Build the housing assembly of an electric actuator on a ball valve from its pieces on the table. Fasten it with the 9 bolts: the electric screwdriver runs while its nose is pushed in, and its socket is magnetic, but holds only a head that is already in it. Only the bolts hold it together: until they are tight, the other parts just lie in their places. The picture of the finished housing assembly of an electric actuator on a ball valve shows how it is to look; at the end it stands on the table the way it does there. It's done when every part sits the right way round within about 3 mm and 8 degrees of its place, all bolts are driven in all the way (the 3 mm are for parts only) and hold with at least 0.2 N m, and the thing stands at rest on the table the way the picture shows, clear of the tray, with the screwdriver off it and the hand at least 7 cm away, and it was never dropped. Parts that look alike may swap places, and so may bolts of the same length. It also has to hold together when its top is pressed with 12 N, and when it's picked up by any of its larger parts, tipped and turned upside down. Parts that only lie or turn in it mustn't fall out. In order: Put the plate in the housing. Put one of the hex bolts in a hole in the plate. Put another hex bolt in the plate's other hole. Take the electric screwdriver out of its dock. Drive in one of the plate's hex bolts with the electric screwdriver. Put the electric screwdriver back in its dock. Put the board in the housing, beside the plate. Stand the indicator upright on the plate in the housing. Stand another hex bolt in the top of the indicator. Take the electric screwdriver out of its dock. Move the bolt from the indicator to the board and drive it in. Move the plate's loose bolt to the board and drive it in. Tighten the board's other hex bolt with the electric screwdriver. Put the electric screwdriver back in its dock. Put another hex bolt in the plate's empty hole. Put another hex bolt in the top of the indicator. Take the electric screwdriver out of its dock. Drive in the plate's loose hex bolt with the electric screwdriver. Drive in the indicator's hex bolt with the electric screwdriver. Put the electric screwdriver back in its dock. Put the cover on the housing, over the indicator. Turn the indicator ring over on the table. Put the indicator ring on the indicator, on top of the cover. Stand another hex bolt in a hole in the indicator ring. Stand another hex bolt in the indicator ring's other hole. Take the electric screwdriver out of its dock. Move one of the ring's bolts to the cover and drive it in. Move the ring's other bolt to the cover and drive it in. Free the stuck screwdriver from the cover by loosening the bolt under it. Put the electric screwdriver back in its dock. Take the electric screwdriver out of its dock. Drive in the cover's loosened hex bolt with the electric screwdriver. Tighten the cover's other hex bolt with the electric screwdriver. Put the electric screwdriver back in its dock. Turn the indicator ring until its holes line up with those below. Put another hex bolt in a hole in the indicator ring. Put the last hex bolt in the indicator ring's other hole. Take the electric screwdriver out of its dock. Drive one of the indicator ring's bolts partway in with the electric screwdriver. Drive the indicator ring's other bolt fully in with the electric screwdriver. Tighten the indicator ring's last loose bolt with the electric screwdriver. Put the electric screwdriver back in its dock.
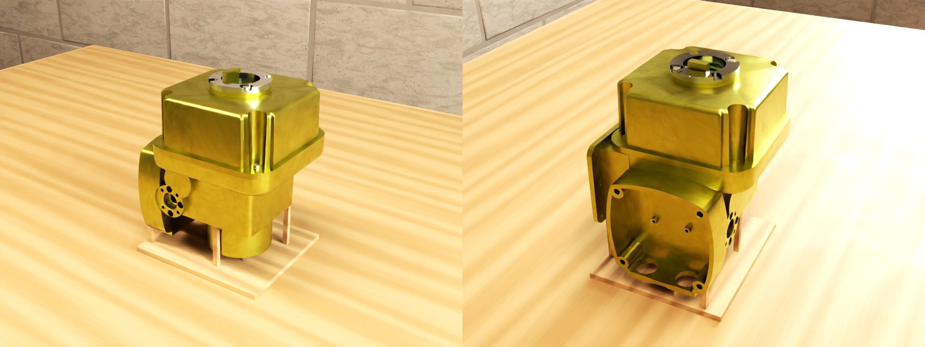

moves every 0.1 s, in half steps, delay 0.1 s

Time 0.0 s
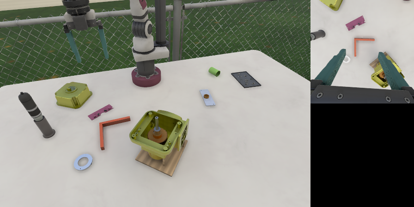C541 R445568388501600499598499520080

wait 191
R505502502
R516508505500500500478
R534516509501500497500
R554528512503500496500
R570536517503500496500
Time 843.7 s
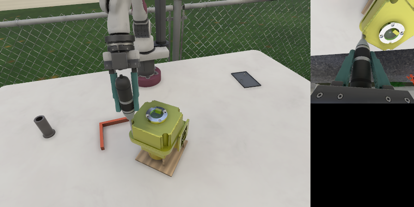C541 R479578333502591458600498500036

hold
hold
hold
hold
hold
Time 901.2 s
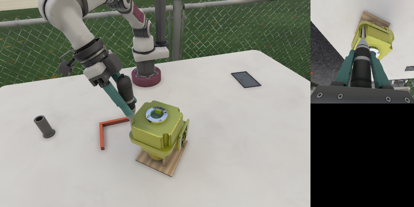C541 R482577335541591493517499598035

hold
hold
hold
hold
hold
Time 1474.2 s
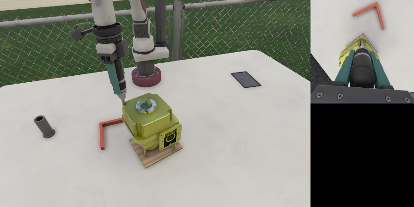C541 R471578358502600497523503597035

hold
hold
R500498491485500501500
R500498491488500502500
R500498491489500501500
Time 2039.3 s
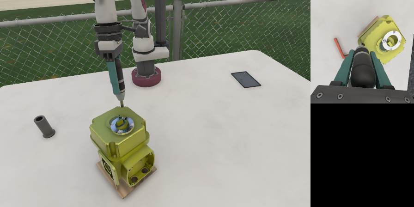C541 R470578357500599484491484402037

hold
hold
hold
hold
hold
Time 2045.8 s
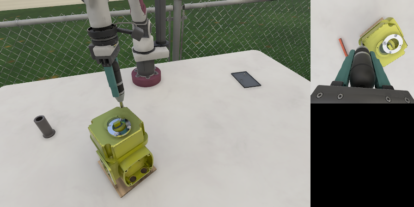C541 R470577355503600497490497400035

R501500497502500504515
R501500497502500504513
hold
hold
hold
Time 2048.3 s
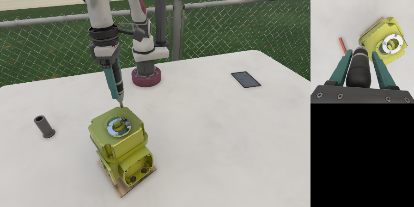C541 R470577354502600498491498400048

hold
hold
hold
hold
hold
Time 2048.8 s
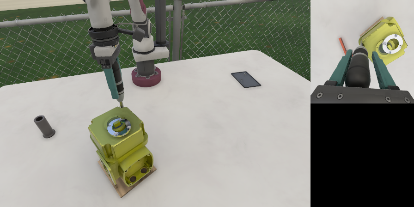C541 R470577354502600498491498400048

hold
hold
hold
hold
hold
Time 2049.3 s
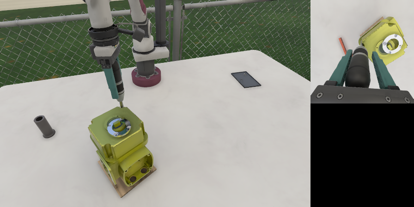C541 R470577354502600498491498400048

hold
hold
hold
hold
hold
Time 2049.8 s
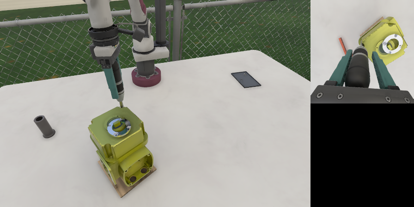C541 R470577354502600498491498400048

hold
hold
hold
hold
hold
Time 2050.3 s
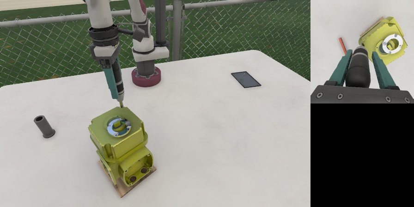C541 R470577354502600498491498400048

hold
hold
hold
hold
hold
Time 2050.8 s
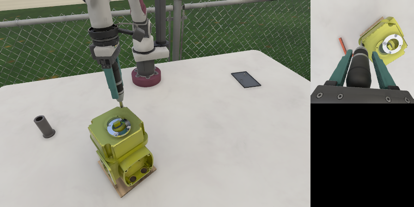C541 R470577354502600498491498400048

hold
hold
hold
hold
hold
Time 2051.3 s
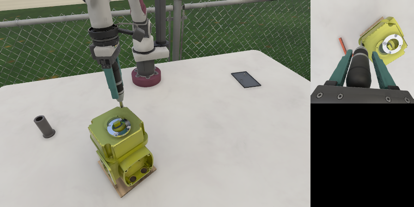C541 R470577354502600498491498400048

hold
hold
hold
hold
hold
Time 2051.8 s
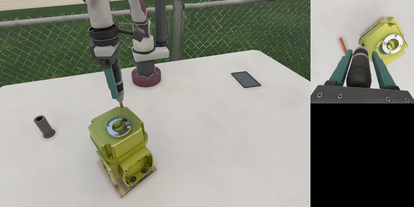C541 R470577354502600498491498400048

hold
hold
hold
hold
hold
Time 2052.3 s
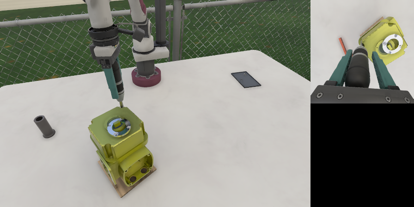C541 R470577354502600498491498400048

hold
hold
hold
hold
hold
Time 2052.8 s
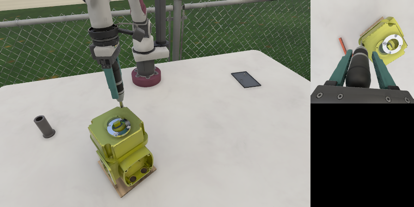C541 R470577354502600498491498400048

hold
hold
hold
R500500500500500500460
R499500503499500498460
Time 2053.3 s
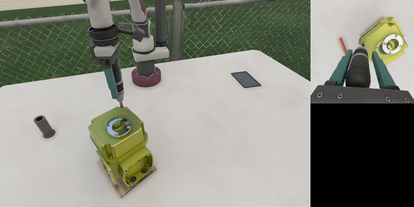C541 R470577354502600498491498400048

R501502506495500496460
R501502506495500496500
R501500502498500496465
hold
hold
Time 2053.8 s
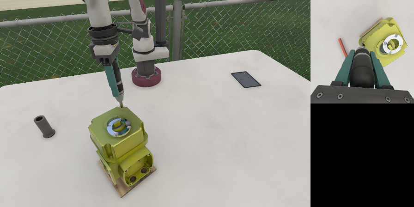C541 R469578355503600495490496401035

hold
hold
hold
hold
hold
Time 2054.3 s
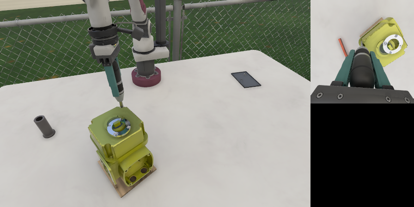C541 R470578355503600495490496401035

hold
hold
hold
hold
R503500501499500498500
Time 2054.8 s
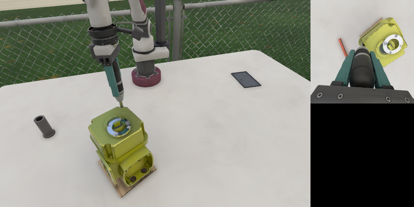C541 R470578355503600496490496401035

hold
hold
hold
hold
hold
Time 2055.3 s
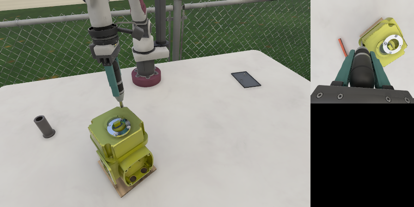C541 R470578355503600495491496401035

hold
hold
hold
hold
hold
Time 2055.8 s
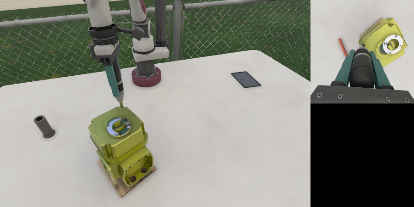C541 R470578355503600495491496401035

hold
hold
hold
R500500500
R500498500
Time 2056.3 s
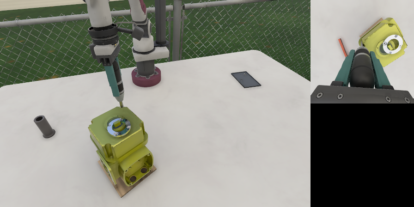C541 R470578355503600495490496401035

R500496500
R500494500
R500492500
hold
hold
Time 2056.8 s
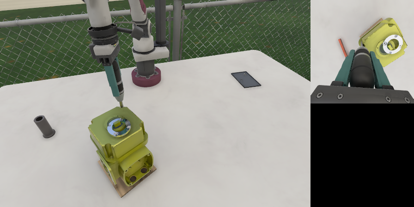C541 R470578355504600495490496401035

hold
hold
hold
hold
hold
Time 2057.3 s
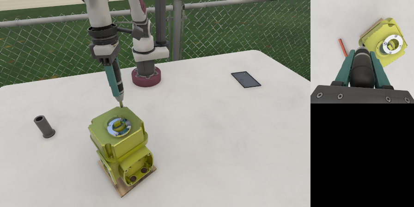C541 R470578355504600495490496401035

hold
hold
hold
hold
hold
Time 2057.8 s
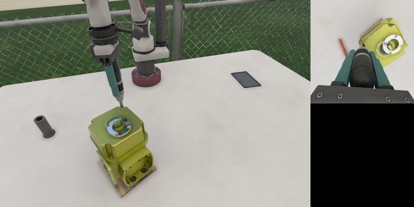C541 R470578355504600495490496401035

hold
hold
R500492500
hold
hold
